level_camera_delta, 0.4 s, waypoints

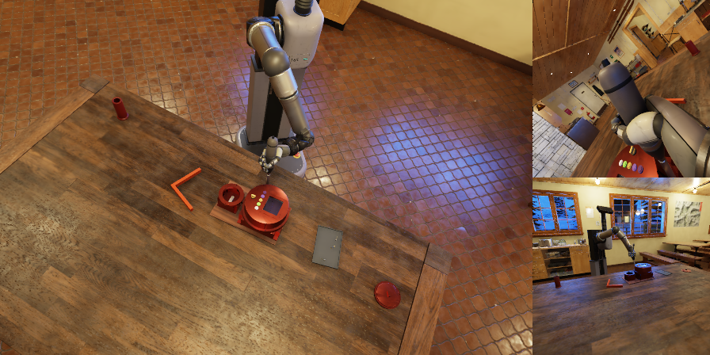R 100 940 614, -25 -9 -97, -97 7 24, 0, tips 14 40 101, 18 46 104, 4 45 103, -11 43 102. Base. Camera 1168, 9 85 52, 100 -10 0

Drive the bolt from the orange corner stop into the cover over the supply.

R501503500500500500500t504506499i499491497r500500500 B500500500
